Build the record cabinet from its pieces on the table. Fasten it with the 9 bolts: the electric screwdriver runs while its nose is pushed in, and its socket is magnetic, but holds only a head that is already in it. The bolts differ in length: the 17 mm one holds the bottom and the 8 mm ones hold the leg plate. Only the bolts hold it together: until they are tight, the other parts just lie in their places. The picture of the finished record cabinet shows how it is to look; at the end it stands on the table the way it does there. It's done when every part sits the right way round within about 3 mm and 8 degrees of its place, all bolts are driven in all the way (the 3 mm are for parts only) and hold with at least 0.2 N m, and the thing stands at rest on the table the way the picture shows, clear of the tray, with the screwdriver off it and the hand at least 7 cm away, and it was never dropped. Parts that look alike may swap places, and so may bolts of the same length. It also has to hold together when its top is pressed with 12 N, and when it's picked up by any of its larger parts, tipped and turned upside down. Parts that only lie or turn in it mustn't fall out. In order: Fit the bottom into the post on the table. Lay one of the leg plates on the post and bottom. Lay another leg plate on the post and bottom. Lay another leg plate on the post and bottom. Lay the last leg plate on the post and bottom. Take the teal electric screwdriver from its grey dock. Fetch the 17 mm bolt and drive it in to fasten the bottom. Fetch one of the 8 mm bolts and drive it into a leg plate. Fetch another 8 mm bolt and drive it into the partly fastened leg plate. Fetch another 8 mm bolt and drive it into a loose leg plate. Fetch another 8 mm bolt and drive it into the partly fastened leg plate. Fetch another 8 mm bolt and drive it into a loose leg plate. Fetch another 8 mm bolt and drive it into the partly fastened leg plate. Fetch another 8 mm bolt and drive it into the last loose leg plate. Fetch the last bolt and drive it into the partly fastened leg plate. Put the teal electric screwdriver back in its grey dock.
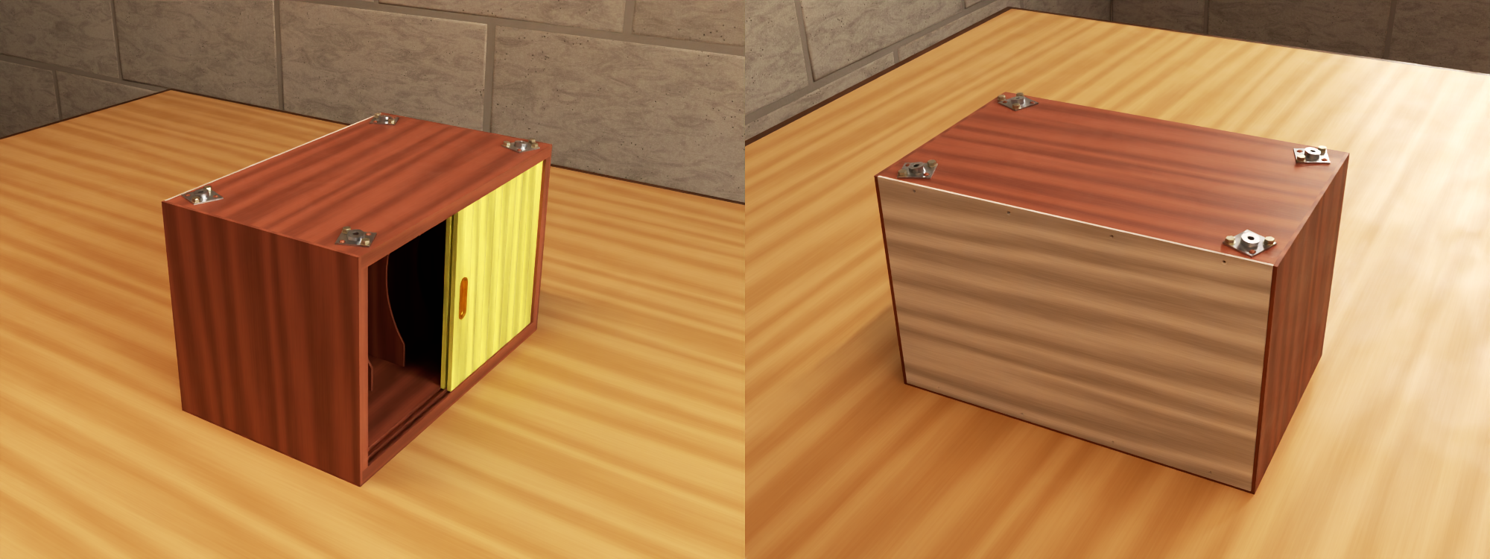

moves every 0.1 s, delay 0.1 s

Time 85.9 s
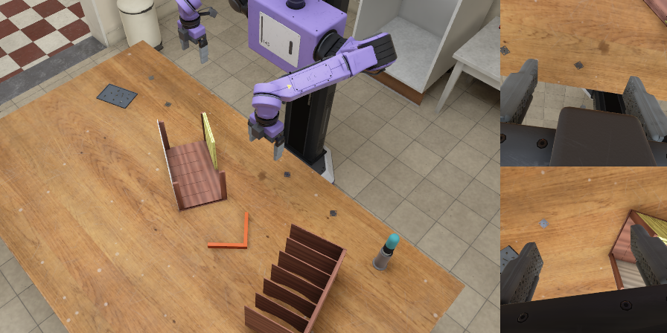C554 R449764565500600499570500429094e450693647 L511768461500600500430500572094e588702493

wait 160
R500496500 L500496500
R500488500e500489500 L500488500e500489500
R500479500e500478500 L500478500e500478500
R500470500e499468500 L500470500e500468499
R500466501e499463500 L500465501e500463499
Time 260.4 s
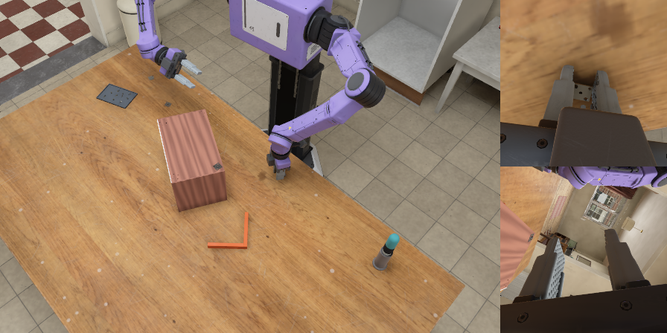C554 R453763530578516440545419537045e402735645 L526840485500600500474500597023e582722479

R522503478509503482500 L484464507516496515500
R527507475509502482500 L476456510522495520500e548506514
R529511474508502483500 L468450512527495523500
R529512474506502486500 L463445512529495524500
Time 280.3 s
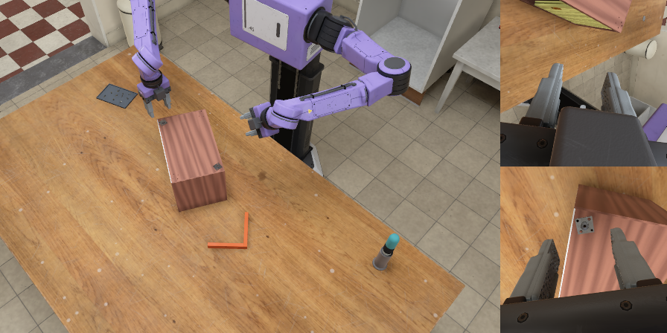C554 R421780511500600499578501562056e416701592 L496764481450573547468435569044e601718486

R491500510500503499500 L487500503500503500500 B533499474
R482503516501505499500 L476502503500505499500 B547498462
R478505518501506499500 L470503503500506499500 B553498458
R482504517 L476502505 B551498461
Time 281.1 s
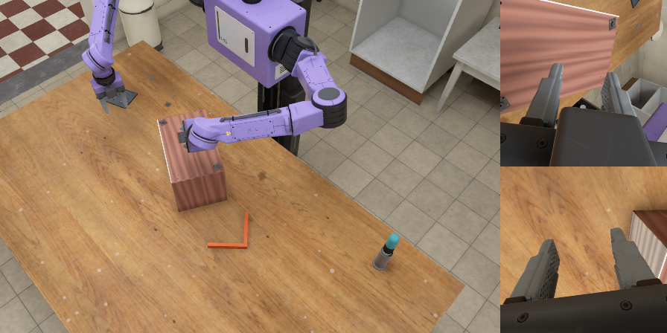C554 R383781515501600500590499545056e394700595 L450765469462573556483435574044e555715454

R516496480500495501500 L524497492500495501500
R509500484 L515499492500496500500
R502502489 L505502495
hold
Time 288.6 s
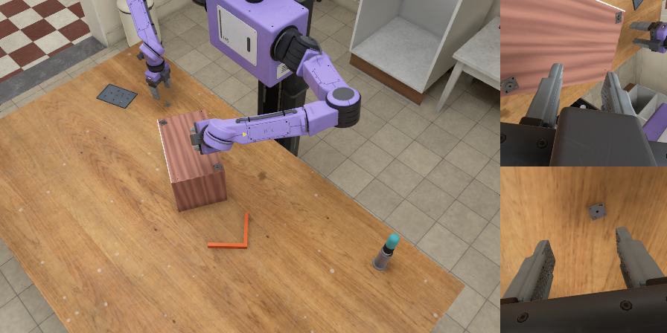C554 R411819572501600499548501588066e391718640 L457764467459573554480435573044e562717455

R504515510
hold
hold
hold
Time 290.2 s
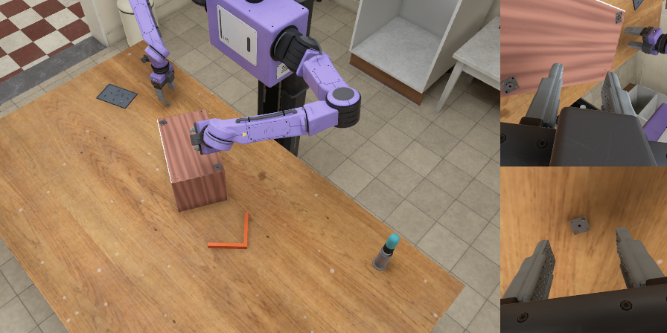C554 R413826577501600499543500590066e391721642 L457764467459573554480435573044e562717455

R490523500500492500500e495508487
R489527500500491500500
R490528501500493500497
R493523501500495501500
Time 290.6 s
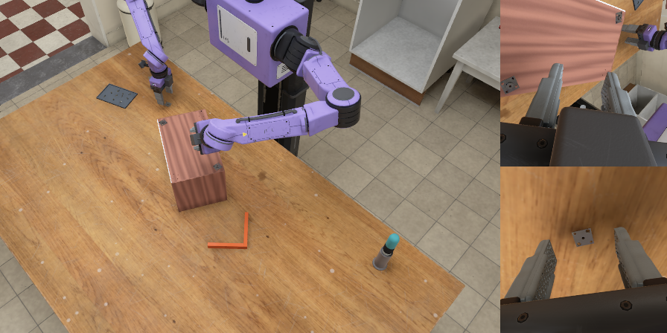C554 R410832577501600500536500593063e389723638 L457764467459573554480435573044e562717455

R497518500500497501497
R499512500
R500508500500500500497
hold
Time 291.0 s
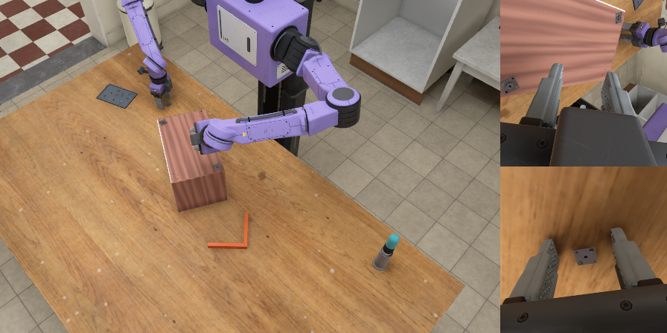C554 R408839577500600500531500595057e388725633 L457764467459573554480435573044e562717455

R500502500500500500497
hold
R500500500500500500497
hold
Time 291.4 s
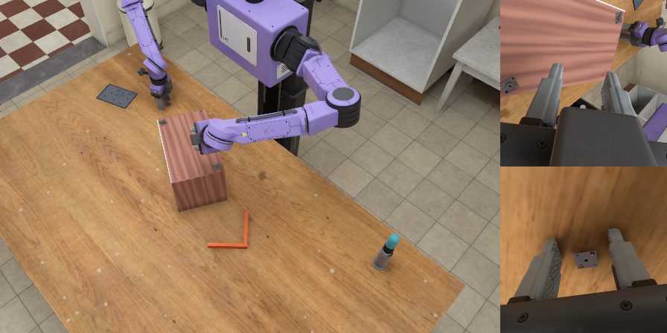C554 R408840577500600500531500595048e387726633 L457764467459573554480435573044e562717455

R500500500500500500497
hold
R500500500500500500497
hold
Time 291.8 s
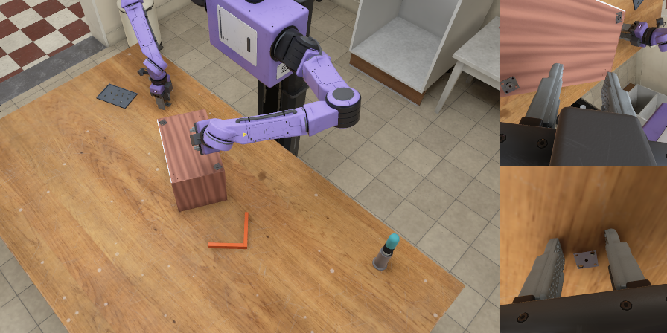C554 R408840577500600500531500595045e387726633 L457764467459573554480435573044e562717455

R500500500500500500497
hold
R500500500500500500497
hold
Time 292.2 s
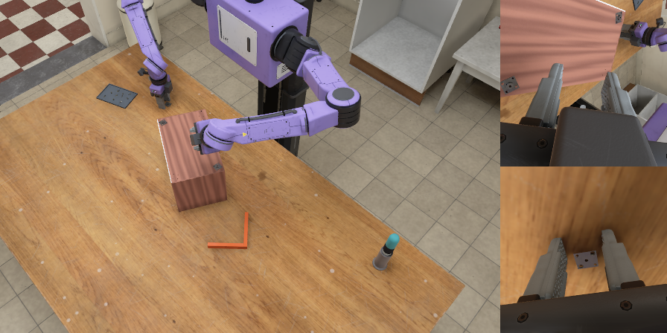C554 R408840577500600500531500595036e387726633 L457764467459573554480435573044e562717455

R500500500500500500497
hold
R500500501500500500497
hold
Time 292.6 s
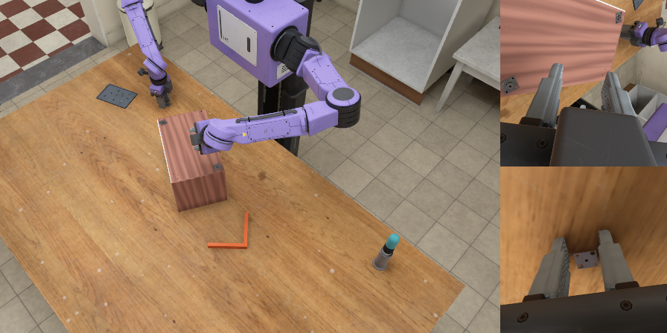C554 R408840577500600500531500595030e387726633 L457764467459573554480435573044e562717455

R500500500500500500497
R500500500
R500500500500500500497
hold
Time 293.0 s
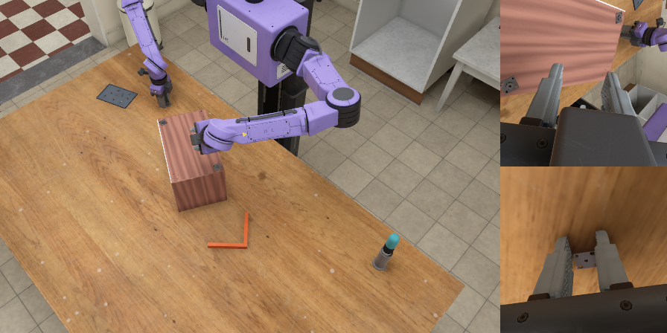C554 R408840577500600500531500595027e387726633 L457764467459573554480435573044e562717455

R500500500500500500497
hold
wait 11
R500499500
R500498500 L499498501502499500500
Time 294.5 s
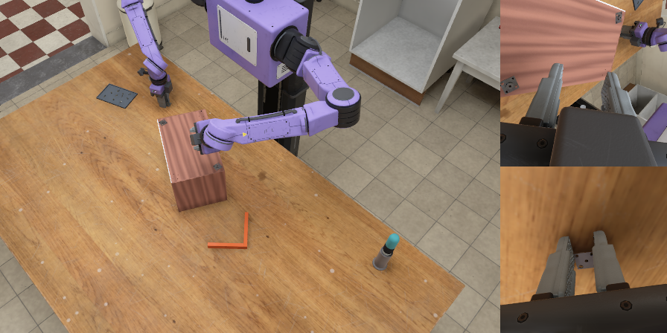C554 R408840577500600500531500595023e387726633 L457764467459573554480435573044e562717455

R500495500499501500500 L497496503505498501500
R501490498498505498500e504499515 L494493508509495502500
R502484495495510496500 L490492513514493503500
R503477491491519491500 L486493519519491504500
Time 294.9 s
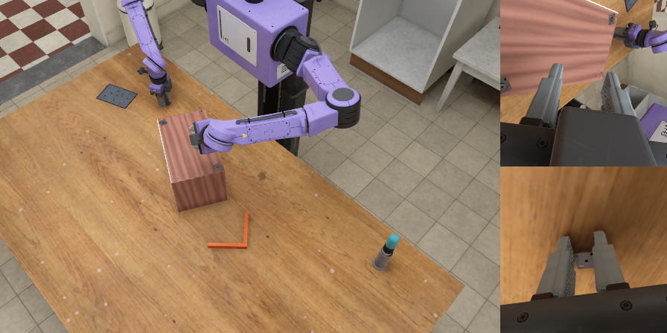C554 R408838577502600498535501594023e388725636 L455762469455568558478429566044e562718455

R504472487487529487500 L481494525523490505500
R506467481485537481500 L477497530525489505500
R506464475484542477500 L473499534527489505500
R507460470485543473500 L471502537528490504500
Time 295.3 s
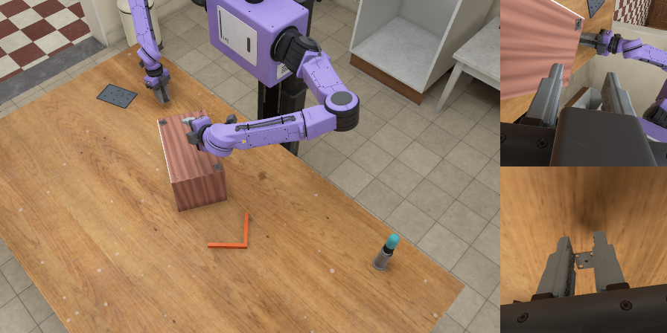C554 R410828572516597480567505574023e395727652 L448761478445548568476413542044e561721454

R507457467486543470500 L470505539528491504500
R508453464488542467500 L469507539527492504500
R509450462490540464500 L469509539526493504500
R510448461492538461500 L469510539524494503500
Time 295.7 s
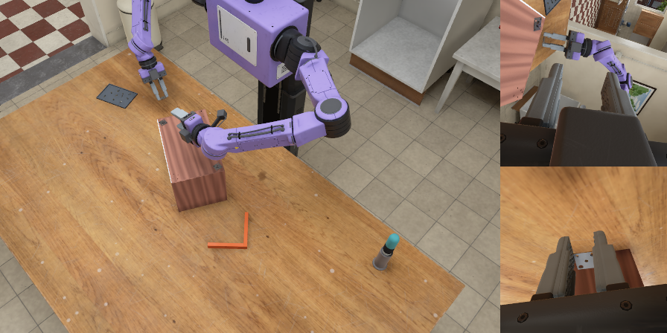C554 R412815562530586458591488540023e401731660 L440762489438527574477404515044e556724453

R510447460494536458500 L470511539522495503500
R510447459495533456500 L472510536518497502500
R509447457496531454500 L474509533515498502500
R509448457498527452500 L478507528510498502500
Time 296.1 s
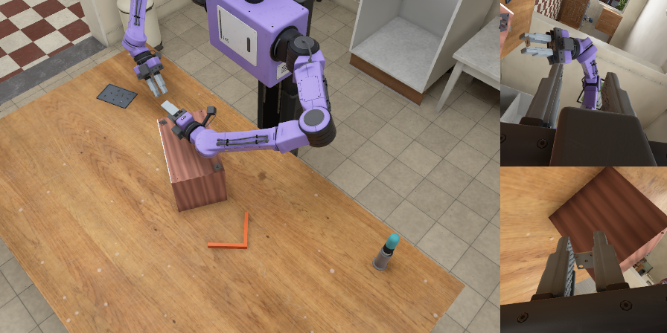C554 R415798549544565438585447505023e402731661 L430766501434507575479403491044e546732451

R509449458499524450500 L481506524507498501500e480521502
R509451459500521449500 L486504518
R510453461501518448500 L490502513
R510457462501514449500
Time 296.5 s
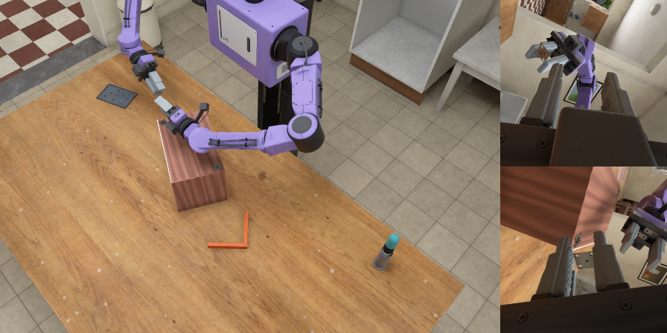C554 R419780534554533423537408486023e396727653 L423767509433500574481403483044e538740451

R510461464501511451500
R510467466501507460500
R511474468501504470500
R510482474500502482500
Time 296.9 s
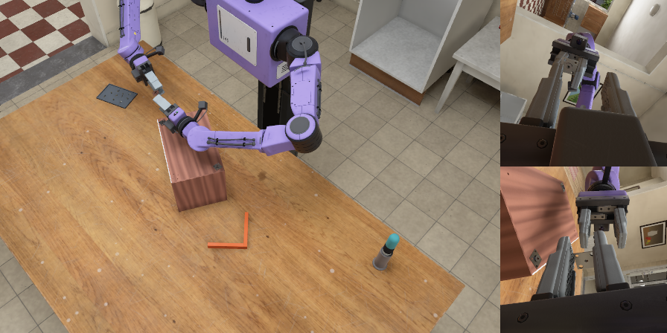C554 R422769523557508418489402482023e391727644 L423767510432500574481403483044e537740452

R509490481
R506495489
L500500501
hold
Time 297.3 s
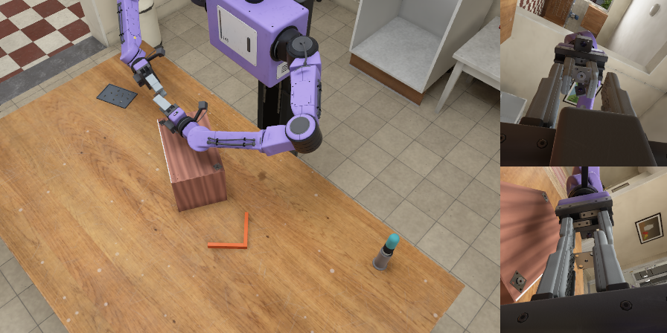C554 R425766518556504418481403483023e389728639 L423767510432500574481403483044e537740452

hold
hold
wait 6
L500500500500500500497
L498500502500501500500
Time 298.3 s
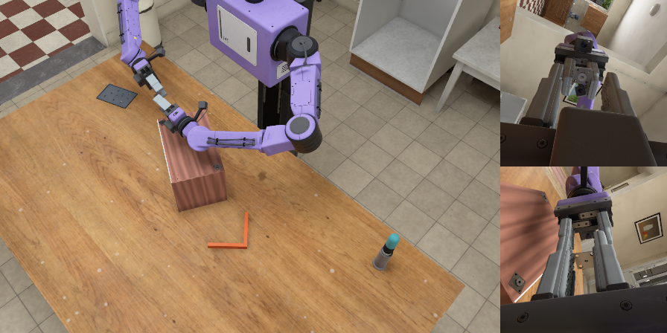C554 R425766518556504417481403483023e389728639 L423768510432500574481403483044e537740452

L495500504499501499497
L491500507
L488500509499501498497
L488500510499501498500
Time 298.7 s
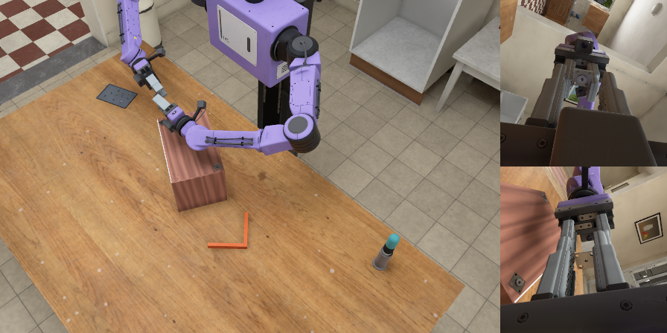C554 R425766518556504417481403483023e389728639 L421768511433501574480403484035e534740452

L490500509499501498497
L493500507
L496500504
L498500502
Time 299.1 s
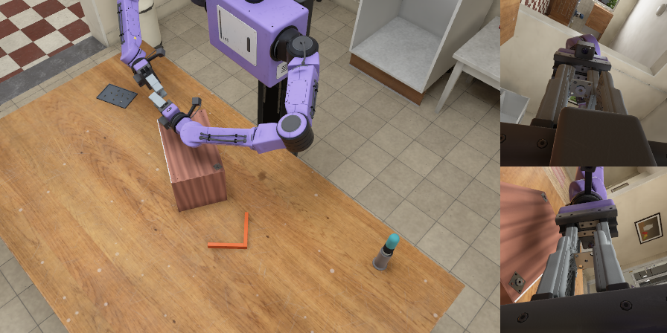C554 R425766518556504417481403483023e389728639 L418768514434503575478404485032e531739452

hold
hold
L500500501500500500497
hold
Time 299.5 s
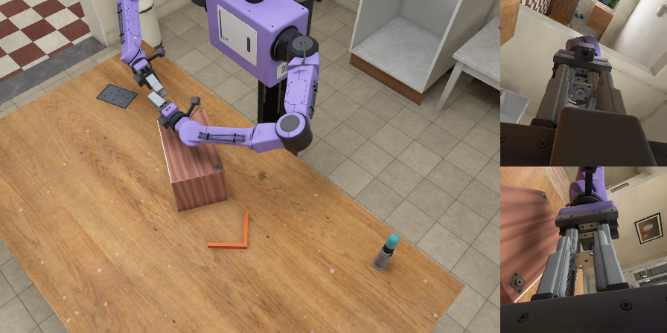C554 R425766518556504417481403483023e389728639 L417768515434504575478404485032e530739452

L500499500500500500497
L500499500
L500500500500500500497
L500500500
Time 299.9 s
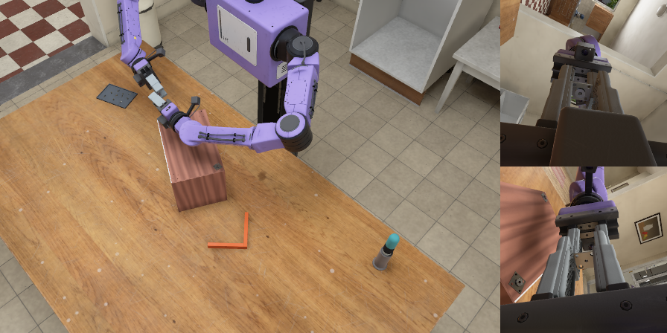C554 R425766518556503417481403483023e389728639 L417768515434504575478404485023e530739452

L500500500500500500497
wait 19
R500500500500500500512
hold
hold
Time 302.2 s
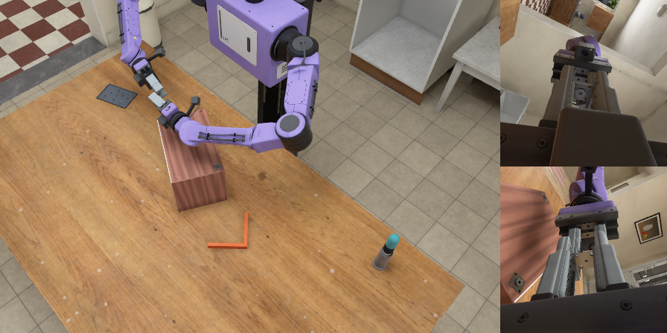C554 R425766518556503417481403483025e389728639 L417768515434504575478404485023e530739452

hold
R500500502
R498500504 L501500500
R495500509500500501500 L502500498500500501500
R490501517498500504500 L505499496498500503500
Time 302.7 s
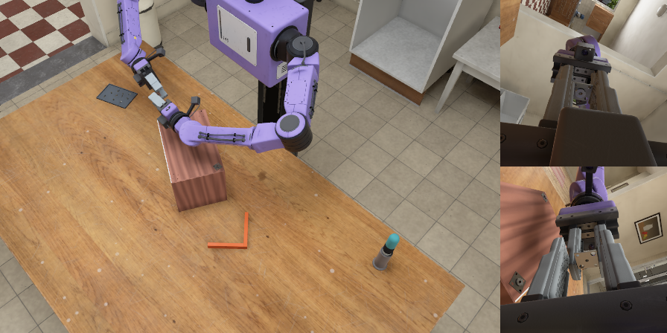C554 R424766519556503417481403483035e389728639 L417768515434504575478404485023e530739452

R485504527494500509500 L509499493494500508500
R482510539489499515500 L515498491486501517500
R480516549485499521531 L520498492477501526500
R479522556483499525500 L524498495468502536500
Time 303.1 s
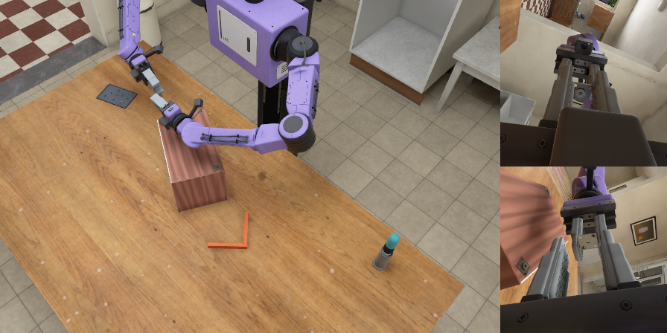C554 R420767526556504417489401488035e392729647 L420767513434503575485402491023e534740452

R480527560484498527500 L526500499461503542500
R480531562487497528500 L527502503457504541500
R480534562493496530500 L527505506455506535500
R480537562500495533500 L525507508453508526500
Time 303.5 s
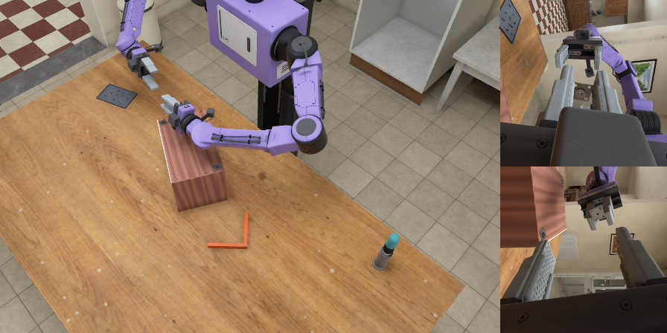C554 R413775545556505417517402506066e402733662 L428767512434505575527409530023e543742452

R481539562507494536500e543508536 L523510509452510517500
R481542563513493538500 L521511510451512511500
R480544564517491539500 L521512510451514507500e494443501
R478544565520489540500 L520513510452517504500
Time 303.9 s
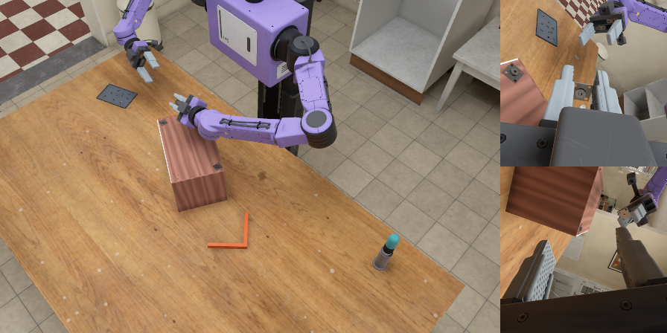C554 R407787565554528421553415506066e416737674 L436770515438529573551445566023e547732451

R478544565521486539500 L520513509453519502500
R477543565522484539500 L520513509454522501500
R477543564523481538500 L520513510455525499500
R478542562525479537500 L520513510457528497500
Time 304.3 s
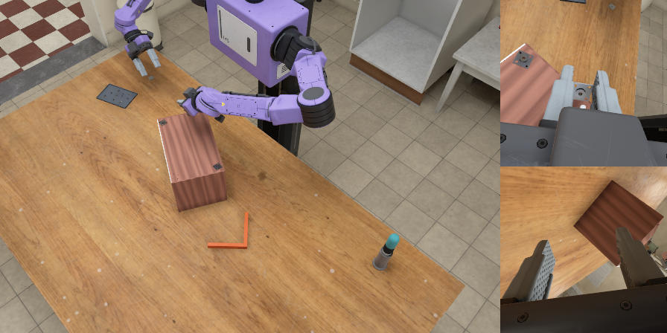C554 R400801585543565438584445500066e427736680 L443775519450563559568486572023e542711453

R479540559527477535500 L519513510458530494500
R481537554528476533500 L518512510461533492500
R482534548528476530500 L517512510463534490500
R484531540526478525500 L516511510466536488500e451472537
